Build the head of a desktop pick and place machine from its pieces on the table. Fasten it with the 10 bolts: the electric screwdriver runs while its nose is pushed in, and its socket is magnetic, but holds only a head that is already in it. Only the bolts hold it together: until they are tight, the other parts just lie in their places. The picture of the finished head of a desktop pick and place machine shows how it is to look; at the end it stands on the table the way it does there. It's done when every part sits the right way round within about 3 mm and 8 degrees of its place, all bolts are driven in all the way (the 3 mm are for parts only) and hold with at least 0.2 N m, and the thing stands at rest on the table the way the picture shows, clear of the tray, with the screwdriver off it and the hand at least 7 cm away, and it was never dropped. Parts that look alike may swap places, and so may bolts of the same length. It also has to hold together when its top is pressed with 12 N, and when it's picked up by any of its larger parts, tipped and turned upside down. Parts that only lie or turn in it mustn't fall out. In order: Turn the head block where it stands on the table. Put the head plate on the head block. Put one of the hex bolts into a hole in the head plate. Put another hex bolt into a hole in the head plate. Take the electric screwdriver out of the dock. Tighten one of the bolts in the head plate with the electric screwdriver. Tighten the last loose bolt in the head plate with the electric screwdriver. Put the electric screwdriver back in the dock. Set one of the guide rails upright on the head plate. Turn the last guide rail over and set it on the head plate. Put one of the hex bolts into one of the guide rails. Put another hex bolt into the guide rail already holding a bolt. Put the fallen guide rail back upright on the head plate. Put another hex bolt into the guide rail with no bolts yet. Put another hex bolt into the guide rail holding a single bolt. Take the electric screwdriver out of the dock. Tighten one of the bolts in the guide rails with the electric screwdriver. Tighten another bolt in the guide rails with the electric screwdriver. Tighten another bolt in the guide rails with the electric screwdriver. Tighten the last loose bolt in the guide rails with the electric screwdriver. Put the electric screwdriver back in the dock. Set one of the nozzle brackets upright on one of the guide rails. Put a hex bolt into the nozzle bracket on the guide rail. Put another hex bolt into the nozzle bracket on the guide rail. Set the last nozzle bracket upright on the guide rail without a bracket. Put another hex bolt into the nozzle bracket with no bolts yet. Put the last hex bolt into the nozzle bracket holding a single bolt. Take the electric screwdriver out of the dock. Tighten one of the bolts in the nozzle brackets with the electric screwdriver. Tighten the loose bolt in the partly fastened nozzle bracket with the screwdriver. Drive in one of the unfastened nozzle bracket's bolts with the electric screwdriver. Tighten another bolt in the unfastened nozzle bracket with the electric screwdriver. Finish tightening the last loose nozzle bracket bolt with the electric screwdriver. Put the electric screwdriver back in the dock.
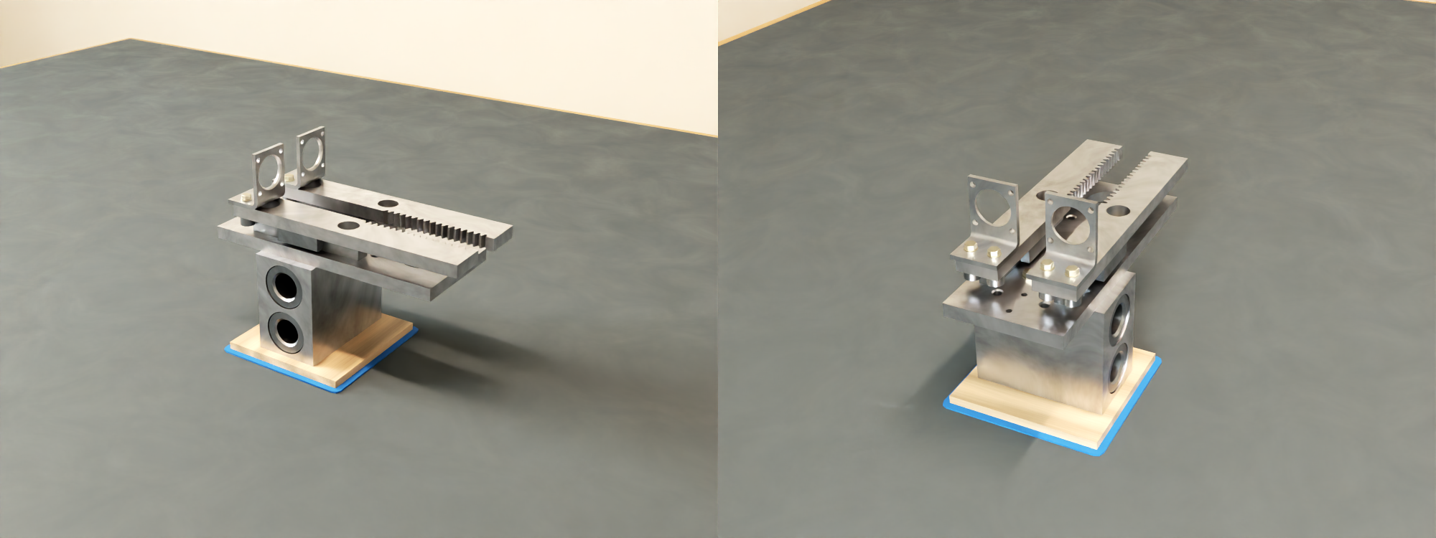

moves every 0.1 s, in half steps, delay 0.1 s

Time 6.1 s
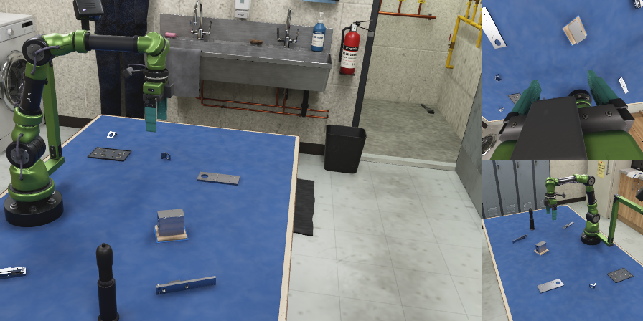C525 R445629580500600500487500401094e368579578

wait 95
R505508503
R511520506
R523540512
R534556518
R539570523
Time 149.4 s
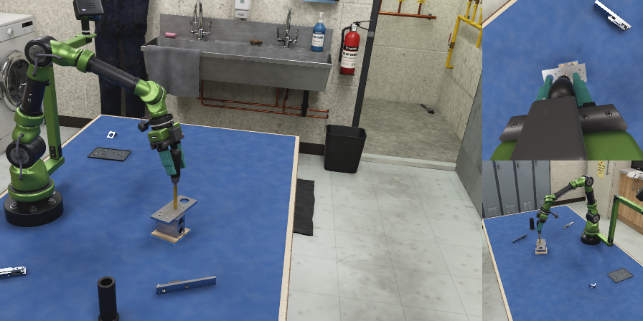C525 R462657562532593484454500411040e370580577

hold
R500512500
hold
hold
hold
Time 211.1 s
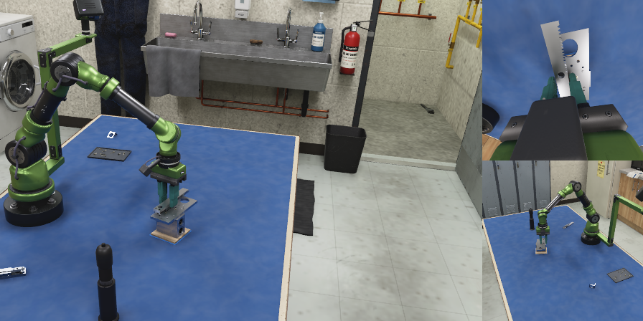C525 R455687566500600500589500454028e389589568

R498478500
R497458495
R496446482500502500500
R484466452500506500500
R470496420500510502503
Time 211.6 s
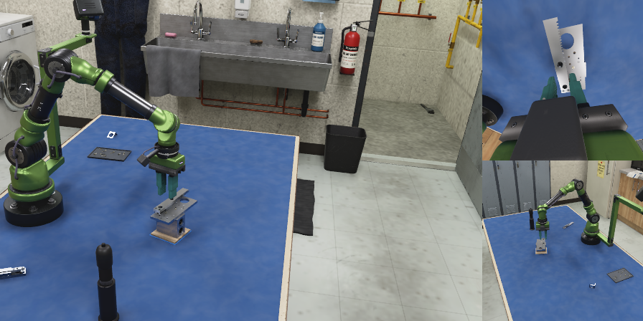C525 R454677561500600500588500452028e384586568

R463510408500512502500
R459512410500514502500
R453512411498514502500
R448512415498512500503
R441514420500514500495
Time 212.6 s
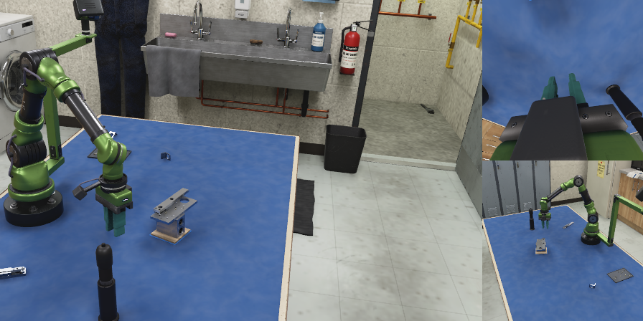C525 R423684517499600501573501432026e373583557

R419516445500516500500
R416516450500516500500
R413516454500516500500
R410514459500516500500
R407512464498516500500
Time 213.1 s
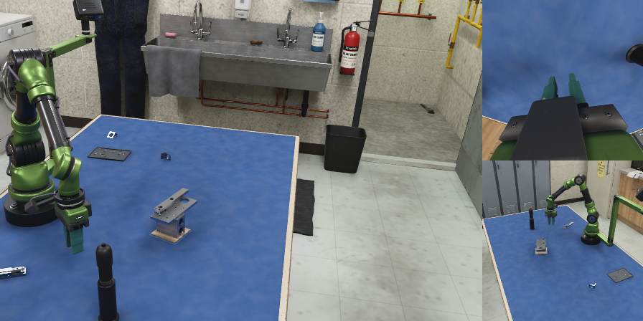C525 R402688505500600501563501422026e368583555

R404512470498516500500
R403514477500518500500
R402514479500518500500e485498497
R403512487500518500500
R403512495498518500500e490498502
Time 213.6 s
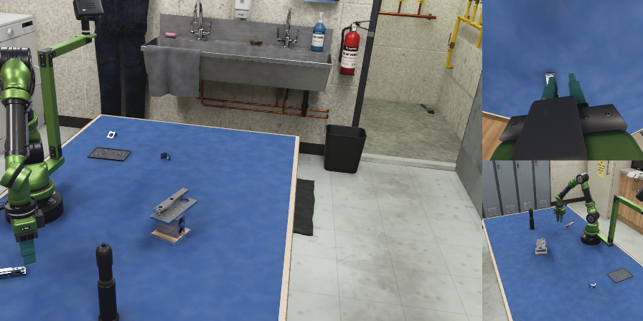C525 R373692498500600501548500412026e361582553

R404512501498518500500
R413512505498516500500e495500497
R435522503500514502500
R464532501500508502500e515512474
R484526499
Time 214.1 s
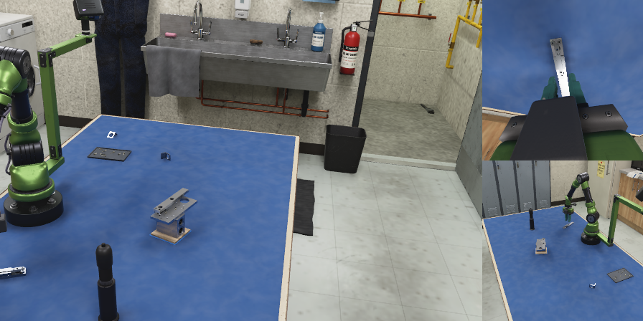C525 R354697498500600500536500407026e360582552

R496514499
R500506498
hold
R500500500
hold
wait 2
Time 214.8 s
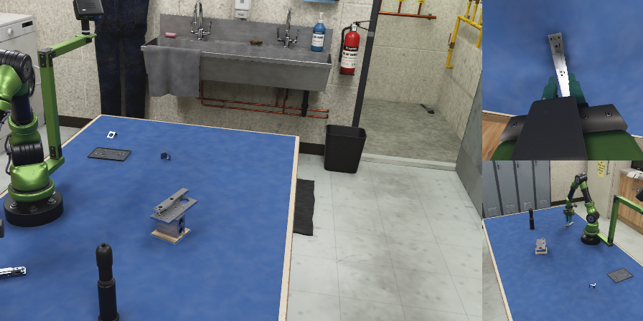C525 R353700498500600500535500406026e361583549

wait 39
R500504500
R500512502500502500500
R500520502500504498500
R500522502
R500520502e514508487
R500512502
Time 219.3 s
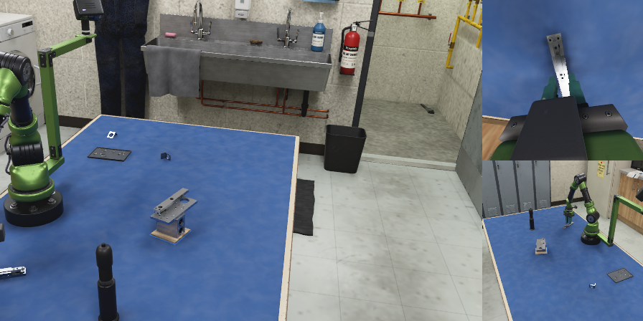C525 R353704499501600500534499406026e363585545

R500508500
hold
hold
R500498500500500500474
hold
hold
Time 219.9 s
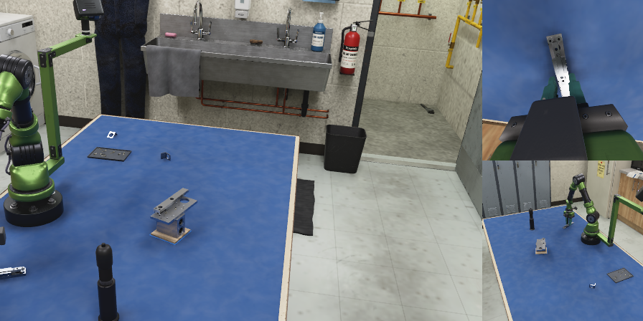C525 R353705499501600500534499406026e363586545

hold
hold
hold
hold
hold
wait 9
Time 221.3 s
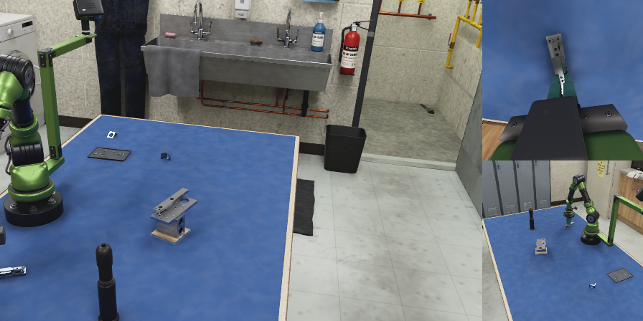C525 R353705499501600500534499406009e363586545

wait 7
R500496500
R500482500
R508468509504506497500
R528458527513518491500
R550460547526530487500
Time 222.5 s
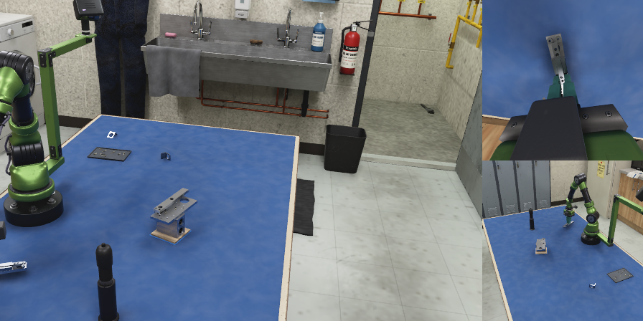C525 R355699501504600503528502404009e362583550

R570470565535540481500
R583480575538546478500
R587488576542548477500
R586492570544550477500
R586494564544550477500e519510484
